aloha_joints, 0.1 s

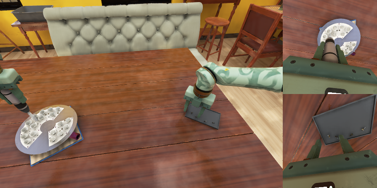R joints 94 48 -108 86 -112 79 56, 528 -302 788, -3 4 -100, -65 -76 -1, 55. L joints 95 53 -83 76 122 -112 -121, 573 395 928, 1 0 -100, 1 -100 0, 32. Torso joints 268. Base. Head -8 46. Camera 175 -12 1304, 69 -10 -71, -14 -99 0
[1.653, 0.933, -1.441, 1.320, 2.129, -1.948, -2.119, 0.29, 1.637, 0.835, -1.884, 1.497, -1.962, 1.384, 0.979, 0.50, 0.268, 0.000, 0.000, 0.000, -0.140, 0.796]

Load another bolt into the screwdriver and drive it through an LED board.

[1.647, 0.932, -1.441, 1.316, 2.126, -1.942, -2.124, 0.20, 1.636, 0.835, -1.884, 1.497, -1.962, 1.385, 0.979, 0.20, 0.268, 0.000, 0.000, 0.000, -0.139, 0.796]
